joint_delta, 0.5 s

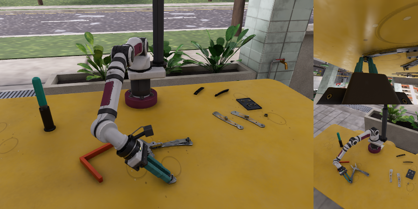R joints 16 76 48 25 83 37, 557 17 27, 13 70 -70, -98 18 -1, 15. Camera 1041 -95 548, -87 15 -48, 17 99 0

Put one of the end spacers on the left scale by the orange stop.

R500502495496504504515
